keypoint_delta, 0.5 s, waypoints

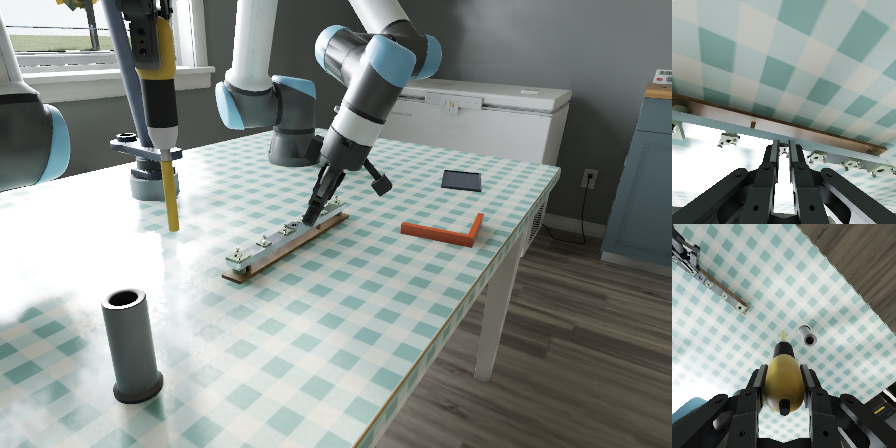R -169 11 446, -1 100 0, 14 0 -99, 36. L -29 285 730, -40 91 7, -19 0 -98, 10. Camera 342, 1 39 92, 100 -3 0

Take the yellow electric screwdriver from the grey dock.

R515505561476501473528501526 L479461511535512486542514494
